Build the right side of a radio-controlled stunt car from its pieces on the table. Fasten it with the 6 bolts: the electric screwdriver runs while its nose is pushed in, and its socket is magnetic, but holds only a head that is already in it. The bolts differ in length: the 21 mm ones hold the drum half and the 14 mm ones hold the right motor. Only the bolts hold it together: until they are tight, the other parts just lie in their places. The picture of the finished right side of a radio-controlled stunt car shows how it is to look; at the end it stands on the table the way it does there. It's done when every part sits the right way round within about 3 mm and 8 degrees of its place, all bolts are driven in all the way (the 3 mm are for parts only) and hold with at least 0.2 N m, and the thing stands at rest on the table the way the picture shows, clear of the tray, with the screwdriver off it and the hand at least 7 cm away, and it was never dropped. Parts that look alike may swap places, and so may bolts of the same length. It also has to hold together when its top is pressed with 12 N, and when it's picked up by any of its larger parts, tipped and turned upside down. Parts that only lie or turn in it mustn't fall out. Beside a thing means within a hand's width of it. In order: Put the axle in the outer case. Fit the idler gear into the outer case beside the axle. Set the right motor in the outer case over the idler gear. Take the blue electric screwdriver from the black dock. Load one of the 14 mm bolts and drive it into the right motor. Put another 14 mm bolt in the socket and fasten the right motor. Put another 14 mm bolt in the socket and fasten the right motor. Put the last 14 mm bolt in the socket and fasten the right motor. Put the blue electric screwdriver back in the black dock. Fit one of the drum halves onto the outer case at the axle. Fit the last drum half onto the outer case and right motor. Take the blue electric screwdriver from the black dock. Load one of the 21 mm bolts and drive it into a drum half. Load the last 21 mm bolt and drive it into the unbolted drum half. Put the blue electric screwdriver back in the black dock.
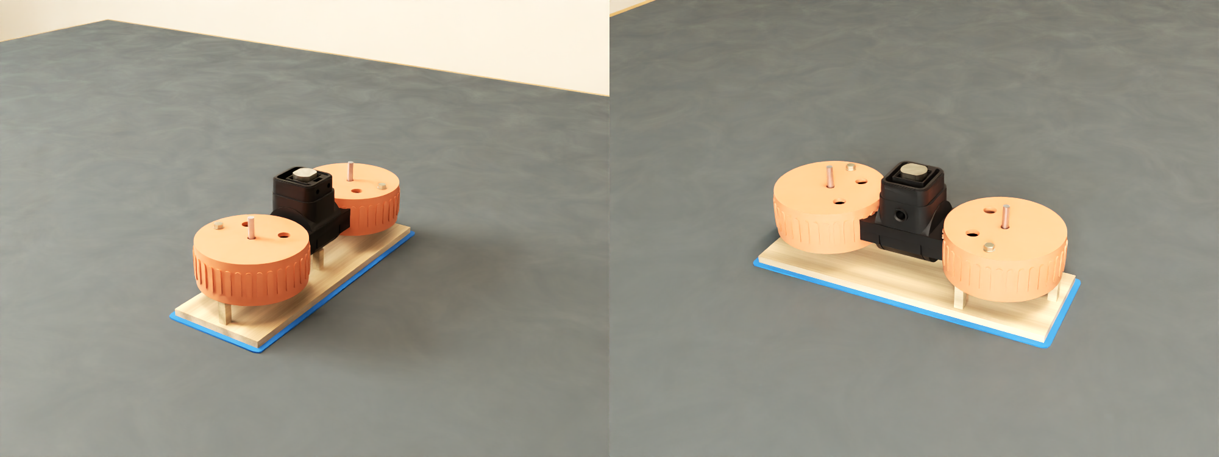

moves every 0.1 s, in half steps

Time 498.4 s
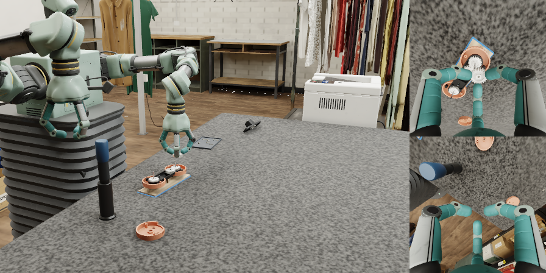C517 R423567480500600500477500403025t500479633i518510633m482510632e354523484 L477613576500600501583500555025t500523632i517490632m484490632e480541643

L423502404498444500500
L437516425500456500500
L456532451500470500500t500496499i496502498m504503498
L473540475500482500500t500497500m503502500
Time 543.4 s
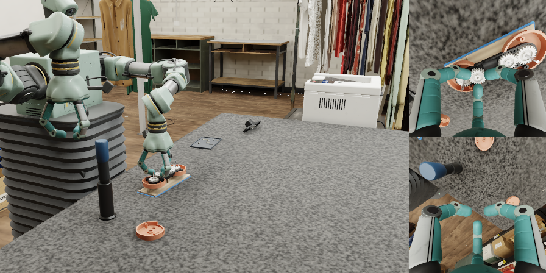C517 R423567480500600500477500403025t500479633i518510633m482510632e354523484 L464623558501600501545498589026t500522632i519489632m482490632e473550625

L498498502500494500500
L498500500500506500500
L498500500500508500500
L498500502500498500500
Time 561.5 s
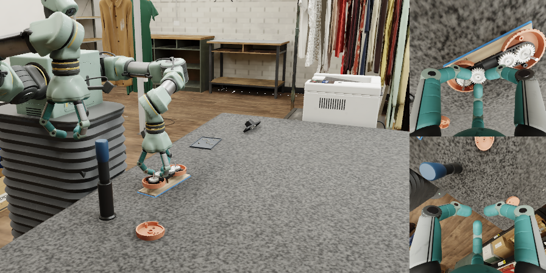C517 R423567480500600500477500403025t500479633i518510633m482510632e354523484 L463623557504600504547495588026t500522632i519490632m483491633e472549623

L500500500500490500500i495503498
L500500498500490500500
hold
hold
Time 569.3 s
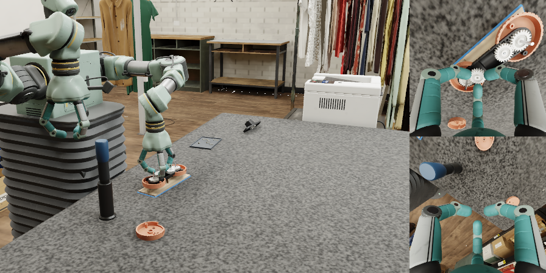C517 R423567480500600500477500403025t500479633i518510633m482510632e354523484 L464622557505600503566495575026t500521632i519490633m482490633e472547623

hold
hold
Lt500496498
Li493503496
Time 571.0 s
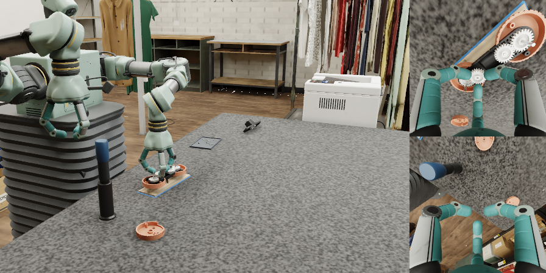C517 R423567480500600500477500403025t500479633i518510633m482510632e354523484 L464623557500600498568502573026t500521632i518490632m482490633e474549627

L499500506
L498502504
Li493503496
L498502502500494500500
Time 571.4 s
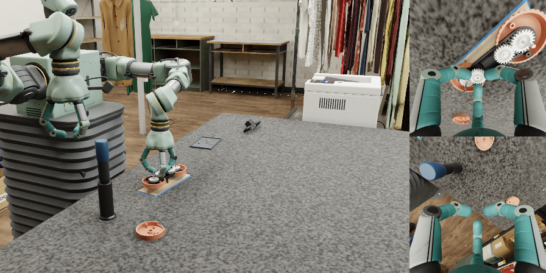C517 R423567480500600500477500403025t500479633i518510633m482510632e354523484 L464623558497600496569505572026t500521632i518490632m482490633e475550629

L498500502500492500500
L498500502500496500500
L498500502500506500500t500497499
L498500504500512500500
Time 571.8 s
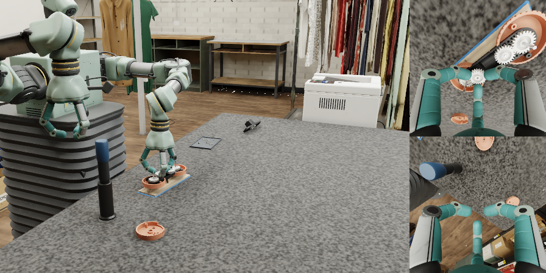C517 R423567480500600500477500403025t500479633i518510633m482510632e354523484 L464623558497600495568505574026t500521632i518490632m481489633e475551629

Lm507503496
L498498502500496500500
L498500502500488500500
L500498502500494500500
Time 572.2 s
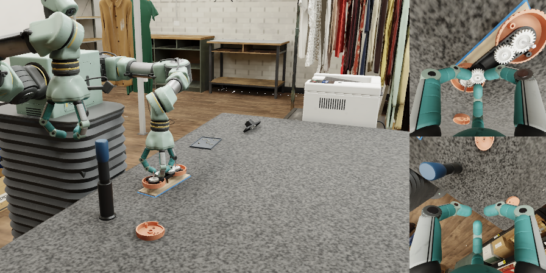C517 R423567480500600500477500403025t500479633i518510633m482510632e354523484 L464623558497600496568505573026t500521632i518490632m482490633e475551629

L500498502500508500500
L500500502500510500500i493502497
L500500502500504500500
L500498502500492498500
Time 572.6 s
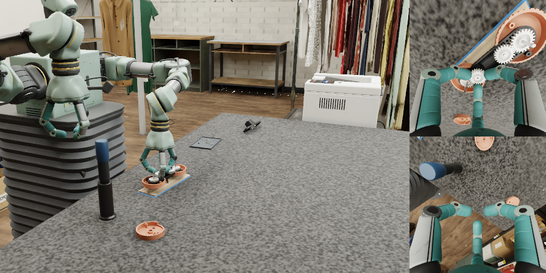C517 R423567480500600500477500403025t500479633i518510633m482510632e354523484 L464623558497600496570505571026t500521632i518490632m482490633e475550629

L498498502500488498500
L498498502500498500500
L498500500500508500500
L498500502500504500500
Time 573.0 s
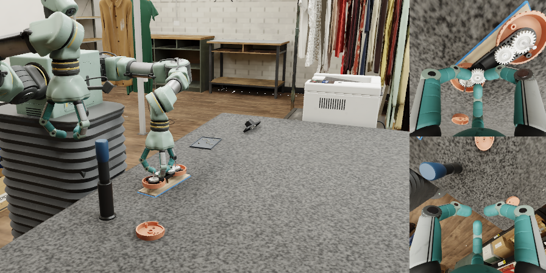C517 R423567480500600500477500403025t500479633i518510633m482510632e354523484 L464623558497600496568505573026t500521632i518490632m482490633e475550629

L500500502500496500500
L500500502500490500500
L500500502500490500500
hold
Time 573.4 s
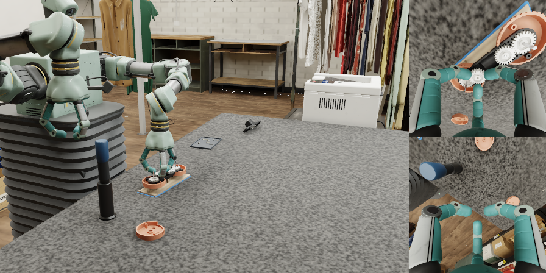C517 R423567480500600500477500403025t500479633i518510633m482510632e354523484 L464623558497600496567505574026t500521632i518490632m482490633e475551629

hold
L498502500
hold
hold
L500498502
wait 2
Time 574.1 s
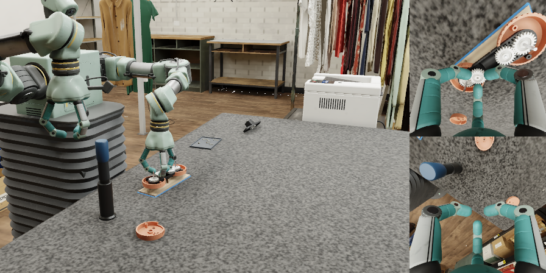C517 R423567480500600500477500403025t500479633i518510633m482510632e354523484 L464623558497600496566505575026t500521632i518490632m482490633e475551629

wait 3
L498498502
hold
hold
Li493501497
hold
Lm507503495
hold
hold
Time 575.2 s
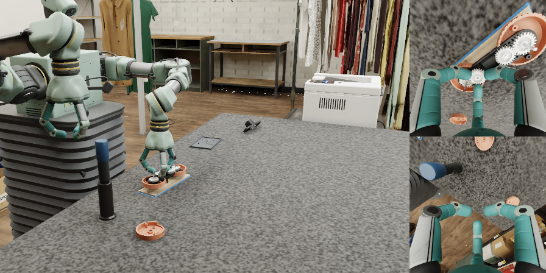C517 R423567480500600500477500403025t500479633i518510633m482510632e354523484 L464623558497600496566505575026t500521632i518490632m482489632e475550629

hold
Lm507503496
hold
Li494503497
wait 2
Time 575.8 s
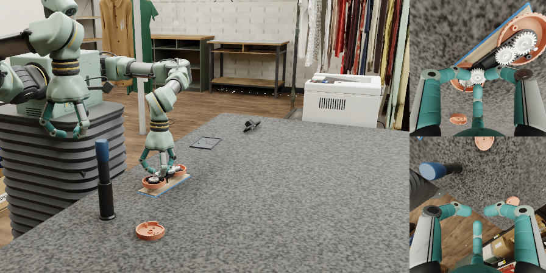C517 R423567480500600500477500403025t500479633i518510633m482510632e354523484 L464623558497600496566505575026t500521633i518489632m482489632e475551629

Lt500496498
Lm506503497
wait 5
Li494504497
hold
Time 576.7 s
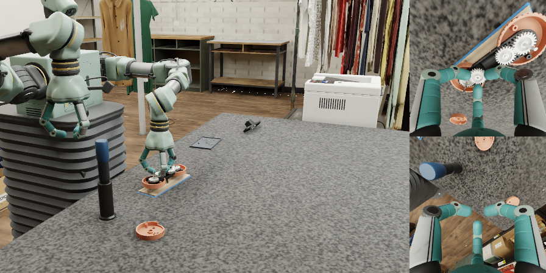C517 R423567480500600500477500403025t500479633i518510633m482510632e354523484 L464623558497600496566505575026t500521633i518489633m482489632e475551629

hold
Li494504496
hold
hold
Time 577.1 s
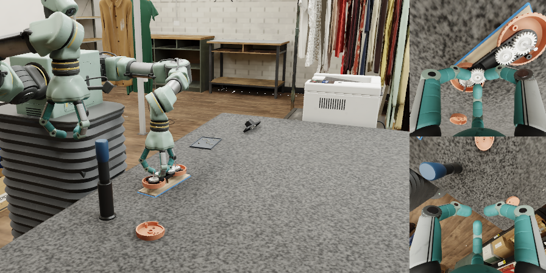C517 R423567480500600500477500403025t500479633i518510633m482510632e354523484 L464623558497600496566505575026t500521633i518489633m482489632e475551629

hold
Lt500496497
L500498502500498498500
L498498502500496496500
L498500502499498494500m505503498
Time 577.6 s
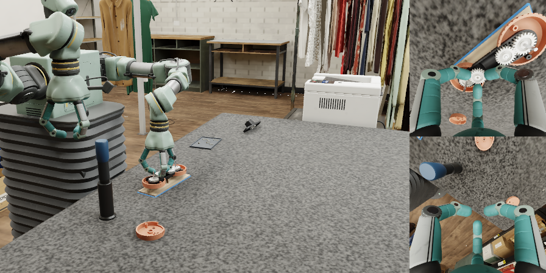C517 R423567480500600500477500403025t500479633i518510633m482510632e354523484 L464623558498600496565504576026t500521632i518489633m482489632e475550629

L498500504500506496500
L498500504500514498500
L498498502500516500500
L498498502500506500500
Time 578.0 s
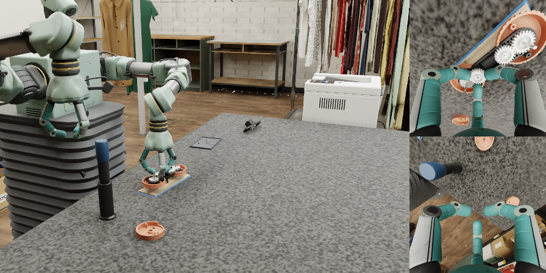C517 R423567480500600500477500403025t500479633i518510633m482510632e354523484 L463623558499600496569503572026t500521632i518489633m482490633e475550629

L498500502500490500500
hold
L500498502500500500500
L500498502500510500500
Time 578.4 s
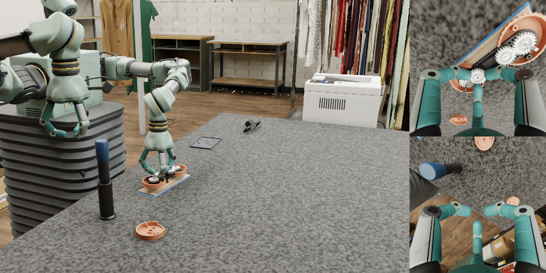C517 R423567480500600500477500403025t500479633i518510633m482510632e354523484 L463623558499600496566503575026t500521632i518489632m482490633e475550629

L500500502500510500500i495505496
L500500504500500498500
L498498504500488498500
L498498504500490500500m505503497
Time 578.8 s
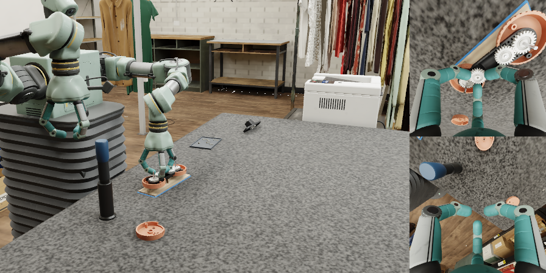C517 R423567480500600500477500403025t500479633i518510633m482510632e354523484 L464623558500600496568503573026t500521632i518489632m483489633e475550629

L498498502500504500500
L498500502
L498500502500502500500
L498502502500492500500
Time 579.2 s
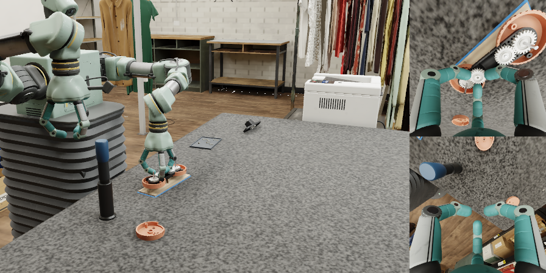C517 R423567480500600500477500403025t500479633i518510633m482510632e354523484 L463624558500600496568503573026t500521632i518489632m483489633e475550628

L498502502500488500500
L498502502
L498502502
hold
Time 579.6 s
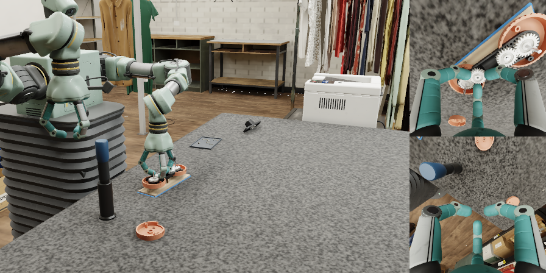C517 R423567480500600500477500403025t500479633i518510633m482510632e354523484 L463624558500600497565503576026t500522632i518489632m483490633e474551628

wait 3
L498498502
hold
Li495505497
hold
hold
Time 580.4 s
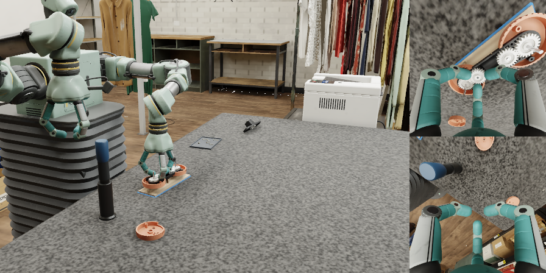C517 R423567480500600500477500403025t500479633i518510633m482510632e354523484 L463625558500600496565503576026t500522632i518489632m483490632e474551628

hold
hold
hold
hold
Lm504504497
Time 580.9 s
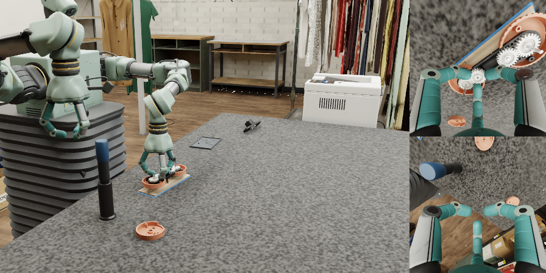C517 R423567480500600500477500403025t500479633i518510633m482510632e354523484 L463625558500600497565503576026t500522632i519489632m483490632e474551628

hold
hold
hold
hold
hold
